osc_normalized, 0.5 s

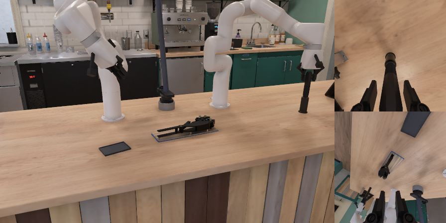R 430 -329 1079, -8 59 -80, -82 -49 -29, 19. L 331 719 965, 0 0 -100, -38 -92 0, 48. Camera 1464 -474 1268, -90 29 -32, 31 95 -1

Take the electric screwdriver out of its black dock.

[0.000, 0.000, 0.000, 0.000, 0.000, 0.000, 0.59, -0.001, 0.001, -0.002, 0.000, 0.000, 0.000, 0.72]
